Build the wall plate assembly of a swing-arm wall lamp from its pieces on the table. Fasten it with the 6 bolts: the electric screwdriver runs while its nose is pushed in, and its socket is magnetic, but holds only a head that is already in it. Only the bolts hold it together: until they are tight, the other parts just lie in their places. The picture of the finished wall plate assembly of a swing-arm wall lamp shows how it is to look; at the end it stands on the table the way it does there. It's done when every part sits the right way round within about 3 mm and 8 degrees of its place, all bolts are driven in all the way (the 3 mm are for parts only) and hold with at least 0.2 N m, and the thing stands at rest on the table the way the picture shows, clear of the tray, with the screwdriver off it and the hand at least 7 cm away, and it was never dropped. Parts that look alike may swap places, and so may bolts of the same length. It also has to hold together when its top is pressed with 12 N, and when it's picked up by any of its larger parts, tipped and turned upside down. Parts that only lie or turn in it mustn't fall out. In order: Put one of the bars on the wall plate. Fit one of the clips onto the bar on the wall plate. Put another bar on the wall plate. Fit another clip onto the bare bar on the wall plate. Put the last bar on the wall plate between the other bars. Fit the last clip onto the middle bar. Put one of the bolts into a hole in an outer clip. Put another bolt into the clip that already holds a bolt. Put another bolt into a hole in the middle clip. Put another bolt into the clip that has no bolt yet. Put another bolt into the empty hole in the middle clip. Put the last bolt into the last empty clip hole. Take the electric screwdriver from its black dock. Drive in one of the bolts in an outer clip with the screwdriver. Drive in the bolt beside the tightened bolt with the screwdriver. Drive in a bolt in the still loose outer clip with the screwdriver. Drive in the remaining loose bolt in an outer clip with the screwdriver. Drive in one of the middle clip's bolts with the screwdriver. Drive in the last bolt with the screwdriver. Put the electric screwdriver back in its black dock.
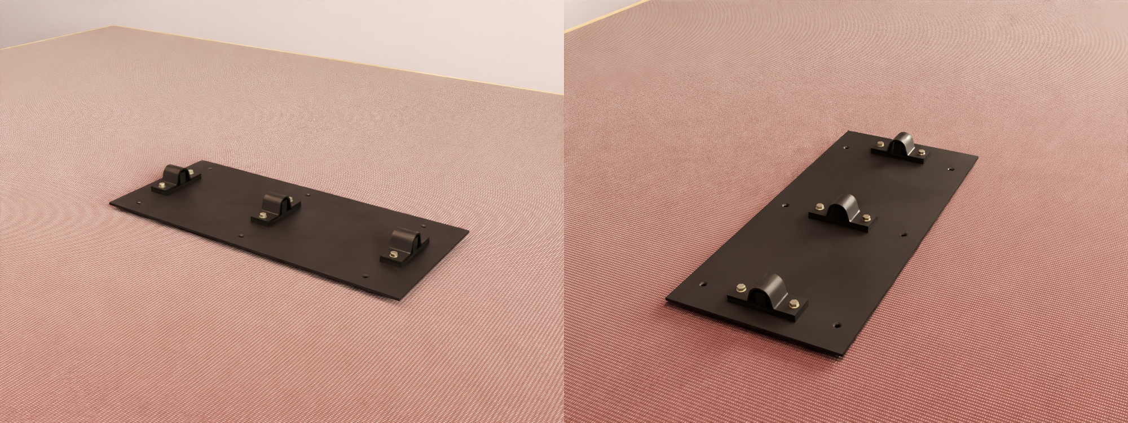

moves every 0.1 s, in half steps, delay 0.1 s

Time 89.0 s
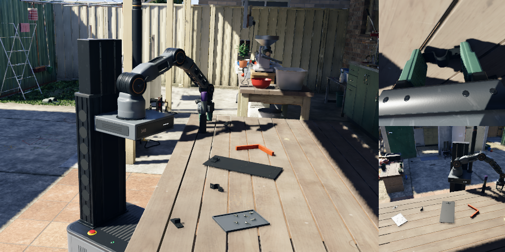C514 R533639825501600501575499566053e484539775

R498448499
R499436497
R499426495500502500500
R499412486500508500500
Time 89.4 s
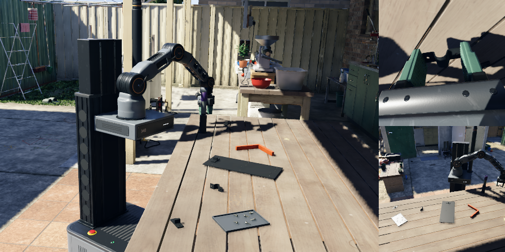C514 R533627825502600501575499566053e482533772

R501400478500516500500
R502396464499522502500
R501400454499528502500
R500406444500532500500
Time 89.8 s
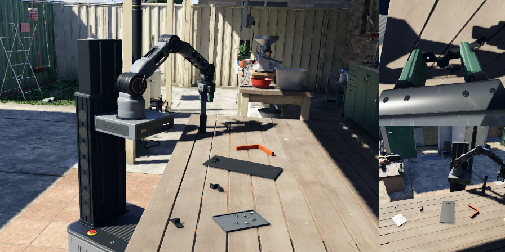C514 R533607820502600501582498557053e478521766

R499410437500534500500
R500418428499536502500
R503426423499536502500
R504436417500538500500
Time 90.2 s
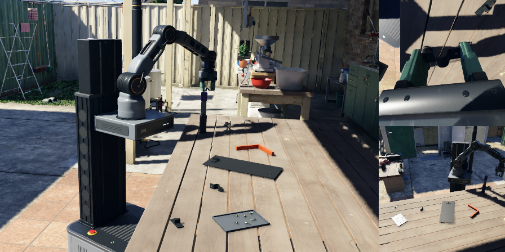C514 R533588807501600501593498536053e471510755

R504442410500540500500
R502450404499542502500
R502458402497542501500
R501464399497542501500
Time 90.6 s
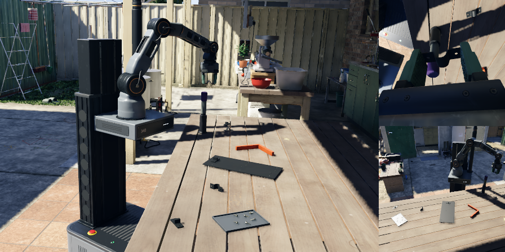C514 R534575788501600501600499507053e465502743

R500466393500542500500
R499472391500542500500
R501478392497542501500
R502484393497544501500
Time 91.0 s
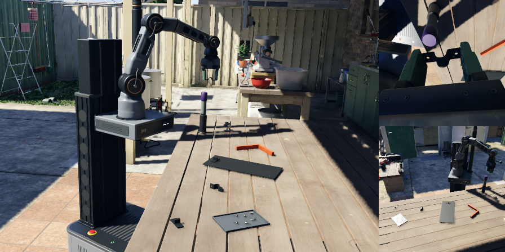C514 R534568766502600501597499477053e458497733

R502490393500544500500
R502494390500542500500
R503498391497542501500
R503502391497544501500
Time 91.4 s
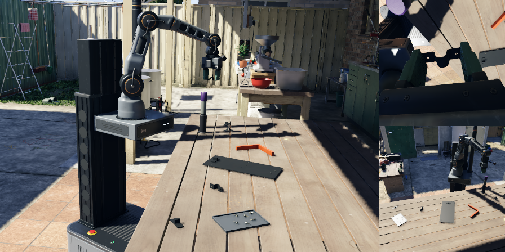C514 R534566743502600501585499448053e453495727

R503504391500544500500
R502508393500542500500
R503514391498542499500
R502520393497542501500
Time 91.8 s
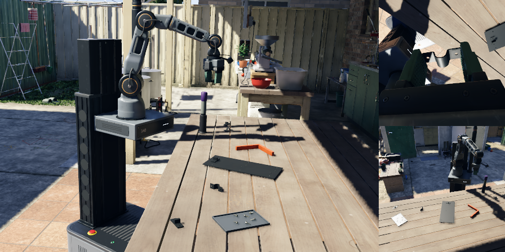C514 R535566720501600500565500424053e452495723

R501524392497544501500
R501530394500542500500
R500536396500542500500
R502542397498542499500
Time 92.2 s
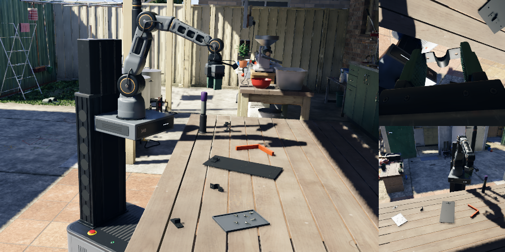C514 R535571698501600500538499408053e456496718

R503546400498542499500
R503552403498540499500
R502558404497540501500
R500564408499540502500
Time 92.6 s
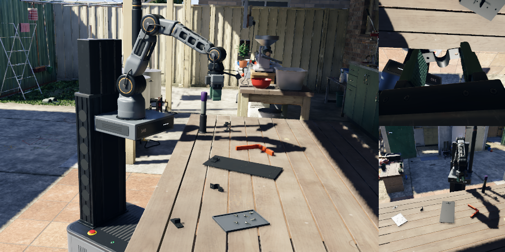C514 R535580677501600500509500400053e463500710

R501570415500538500500
R500580424498536499500
R501586431498534499500
R499592442498532499500
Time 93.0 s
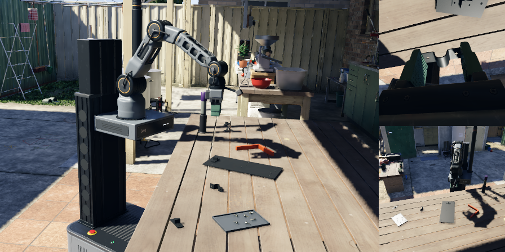C514 R535595659500600499481499402053e471506700

R501598450498530499500
R503606460498526499500
R505606468500522500500
R503598479500514500500
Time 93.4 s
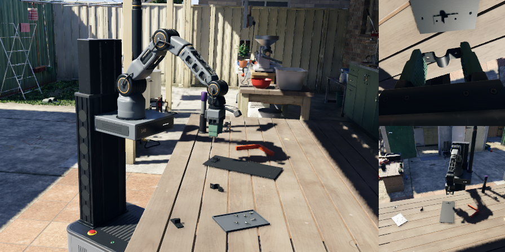C514 R535615648501600499460499408053e479516690

R502584489
R499556497
R501528498
hold
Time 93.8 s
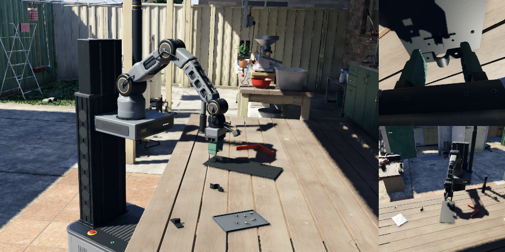C514 R535632645500600499455499411053e485526684

R502502501
hold
hold
hold
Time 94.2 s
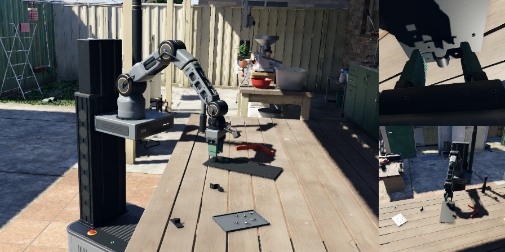C514 R535633645501600499455499411053e485527684

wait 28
R500502500
R500510500
R500522500499502502500
R499526502
R498524503499500502500
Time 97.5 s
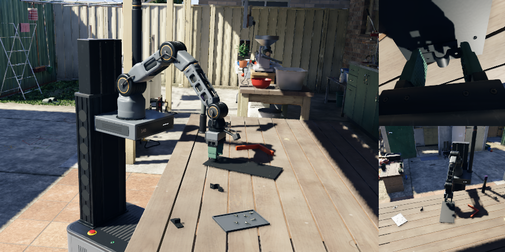C514 R535636645500600499454499411053e486528684

R499516502
R499512502
R500506500
hold
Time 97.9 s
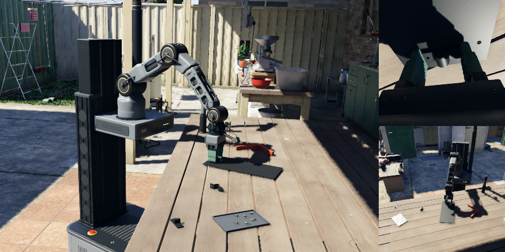C514 R535639646499600498454498411053e488530683

hold
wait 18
R500502500502500501500
hold
hold
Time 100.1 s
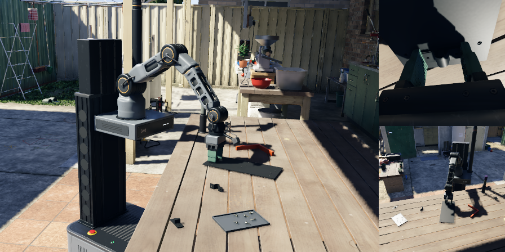C514 R535640646499600499454499411053e488531683

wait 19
R503500499
R503500499498500499500
hold
hold
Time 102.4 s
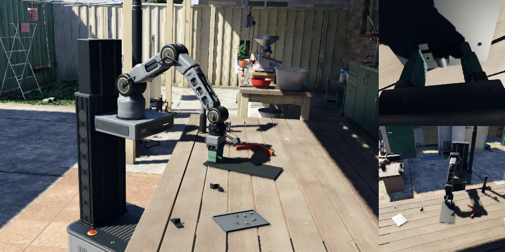C514 R536640646499600499454498411053e488531683

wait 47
R500500500500500500514
R500500500500500500508
hold
hold
hold
hold
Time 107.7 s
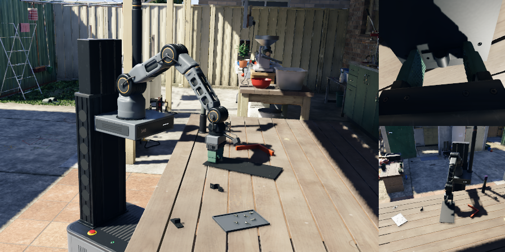C514 R536640646499600498454498411061e488531683

hold
R500496500
R500488500
R501478498
R499470497
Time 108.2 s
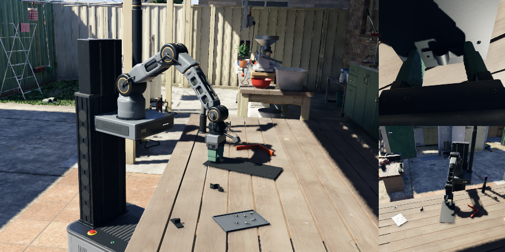C514 R536638646499600498454498411061e488530683

R498460499
R499450502
R499454502
R500466500
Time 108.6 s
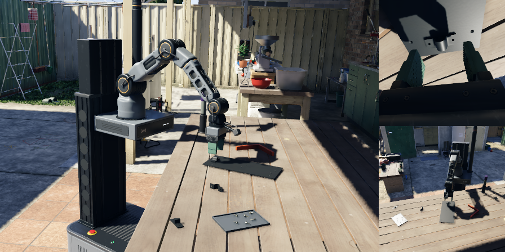C514 R536629646500600498454498411061e485525685

R500482500
hold
hold
hold
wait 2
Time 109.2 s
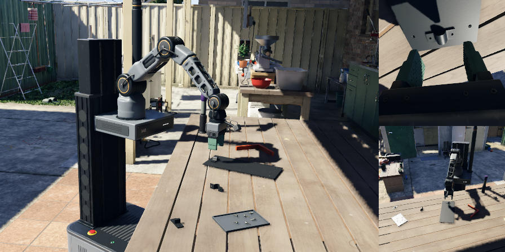C514 R536626646499600498454498411061e483523686

B503500500
B513500500
B528500500
B542500501
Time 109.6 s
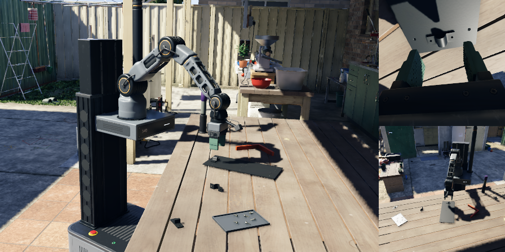C514 R538625644500600498454498411061e485523685

B552500501
R502500501 B559500501
B562500500
B560500501
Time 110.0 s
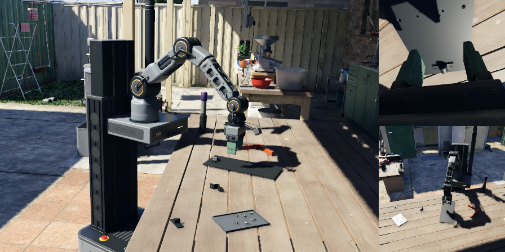C514 R557626631499600498454498411061e502523673

B555500501
B546500501
B534500500
R497500501 B520500500
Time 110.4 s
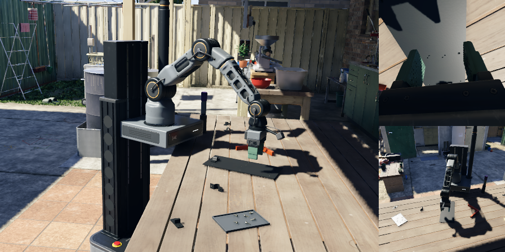C514 R575626619499600499455498411061e521523660

R496498500
hold
hold
hold
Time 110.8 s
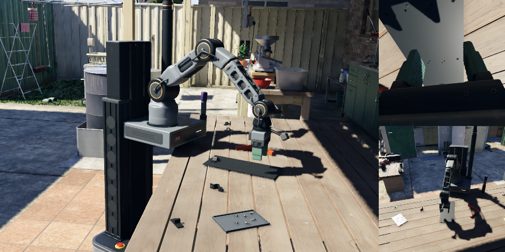C514 R577626617499600498455498411061e525523657

hold
hold
hold
hold
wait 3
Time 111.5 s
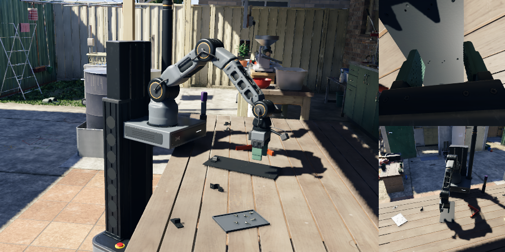C514 R578626617499600498455498411061e525523657

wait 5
R500496500
R500488500500500500508
R500472512498494499500
R499456530499484497500
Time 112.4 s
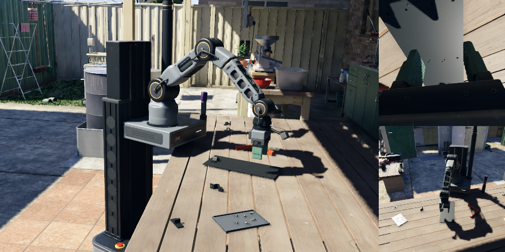C514 R578624617499600498455498411063e525522657

R496452558500472500500
R495462585502460504500
R495476601505454507500
R493482607507454508500
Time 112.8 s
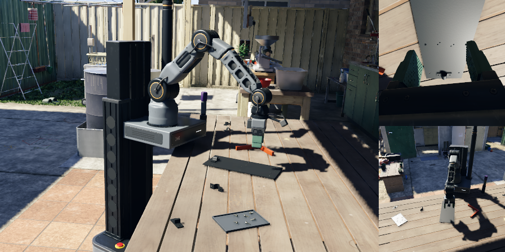C514 R577615631499600498477498403069e521514665

R493488607507454508500
R492492609507452508500
R494496610507452508500
R495498608507452508500
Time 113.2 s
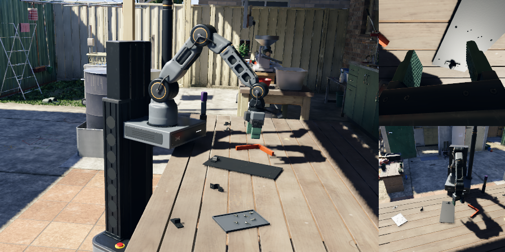C514 R575613654493600501511501401069e519509676

R496498606507450508500
R496498606507450508500
R496500606506450506500
R493500607506448506500
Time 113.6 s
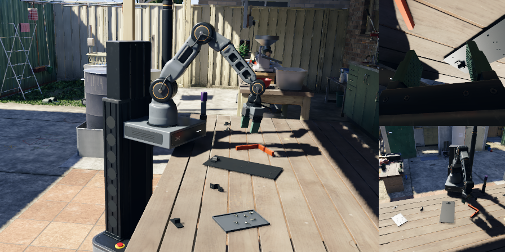C514 R574612677487599501546507411069e519506685

R491502608504448505500
R489504607504448505500
R490506605504448505500
R490506605504450505500
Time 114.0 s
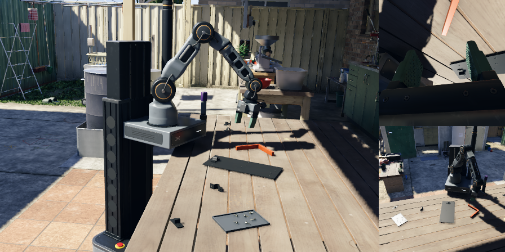C514 R572613699483599497575511435069e519506695

R493506607505450503500
R496508606505450503500
R496508606505450503500
R494508605506450501500
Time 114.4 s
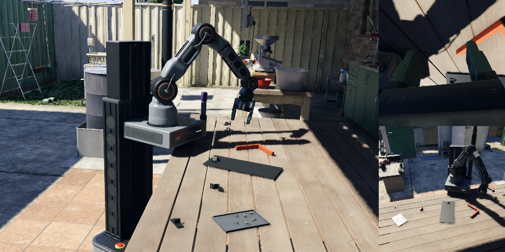C514 R570614722483598493593514467069e520507706

R493508607507452500500
R494510605507452500500
R496512606505452499500
R495514608505454499500
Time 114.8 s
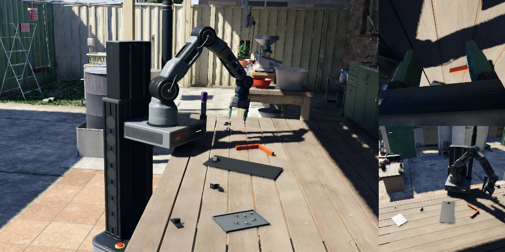C514 R569616744485598491599515503069e520511717

R497514609505456499500
R498512607508458498500
R498512607508458498500
R496512606508458498500
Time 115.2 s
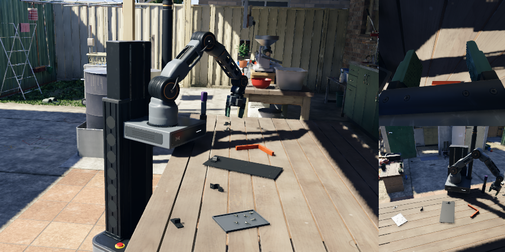C514 R568619767490599490593513535069e521517728

R496514606509458496500
R494516605510460494500
R495520604510460494500
R495522604510460494500
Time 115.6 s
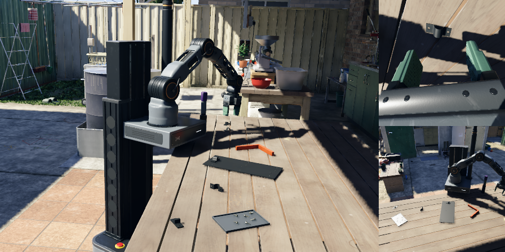C514 R566622790495600493578508562069e520525739

R497528605510462494500
R497532605510462494500
R497542589508464493500
R496552567506470497500
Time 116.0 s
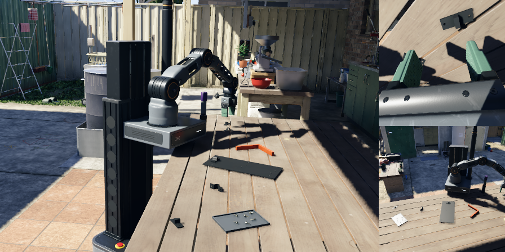C514 R565628812500600499557501582069e520538750

R497546540504482498500
R502530517503492499500
R502514504
hold
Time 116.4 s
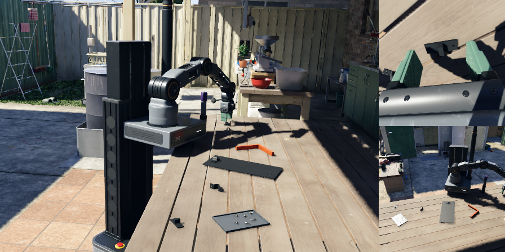C514 R564636819501600501547499588069e520549756

hold
hold
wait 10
R501504498500500500492
R502516497500502500500
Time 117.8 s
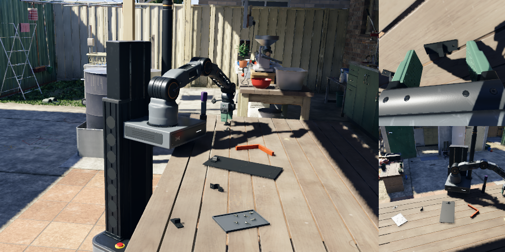C514 R565636819501600501547499588069e520550756

R503526495
R502526497
R501520498
R499514497
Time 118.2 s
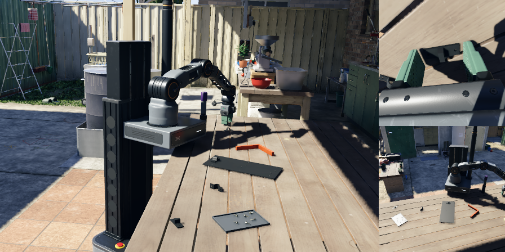C514 R565641818501600501548499588061e521552756

R498510499
R500504500
hold
hold
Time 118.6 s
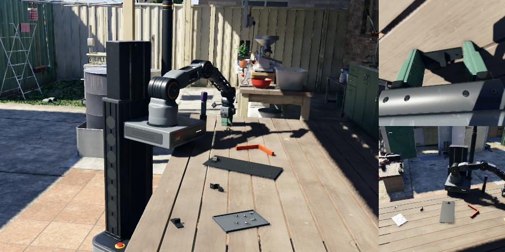C514 R565643818501600501548499588062e521553756

R500502500500500500460
R500502500500500500460
R500502500501500498460
hold
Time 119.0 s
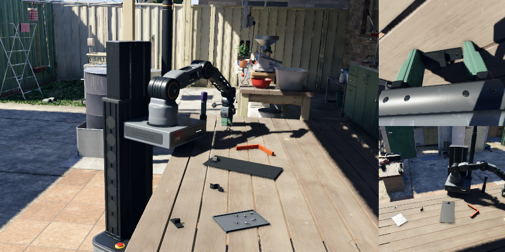C514 R565643818501600500548499588059e521554756

R500502500500500500460
R500502500500500500490
R502502501500502500490
R502502501500502500490
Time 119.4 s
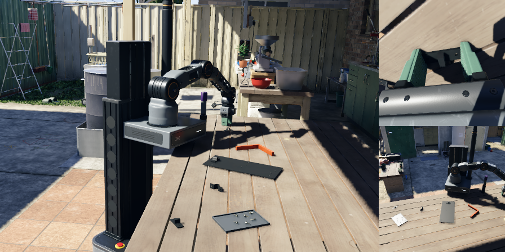C514 R565643818501600501548499588054e521553756

hold
R500502500
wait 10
R500496500
R498488499
R501468487500506500500
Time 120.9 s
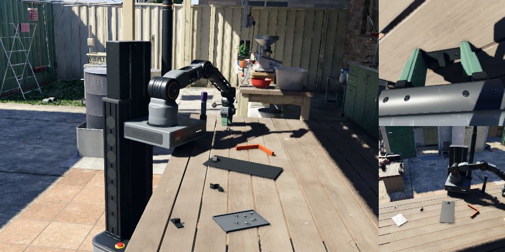C514 R565642818501600501548499588054e521553756

R502450469500516500500
R508446438496530502500
R510454411492538507500
R514466397489542507500
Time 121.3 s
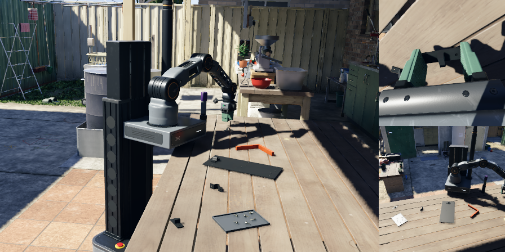C514 R566634811501600500558500581054e521542752

R516474393489542507500
R515480395489542507500
R515482395490542506500
R511484393490544506500
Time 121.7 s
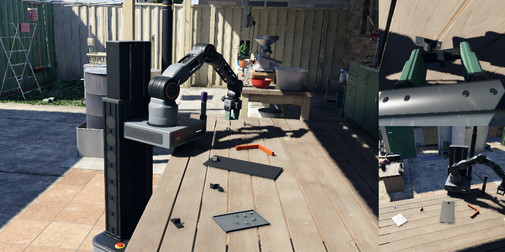C514 R569628789494600494580508560054e523530742

R508484394492544507500
R509486392493544505500
R512490391491544504500
R513492390491544504500
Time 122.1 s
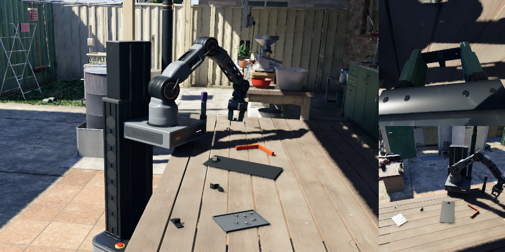C514 R571625767488599492594514531054e525522731

R514492392492546502500
R514492392495548501500
R516492393495548501500
R517492394495548501500
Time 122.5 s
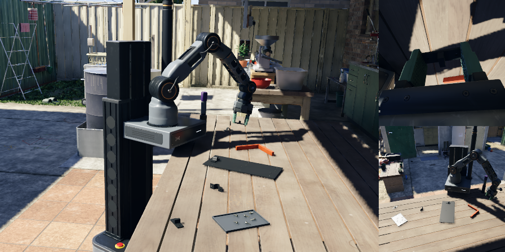C514 R574623744483598492599516497054e527517719

R517492394493548500500
R516492393493548500500
R513494394494548499500
R513498394496550500500
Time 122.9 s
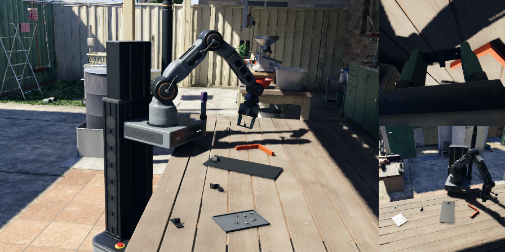C514 R578621721480598495591516462054e528514708

R514500392497550498500
R514500392495550497500
R512498391493550496500
R512498391493548496500
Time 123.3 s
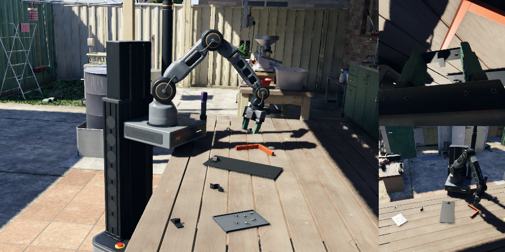C514 R581621699480598500571514431054e529514696

R513500394496548495500
R515502395494548494500
R516502396494548494500
R517504394495548493500
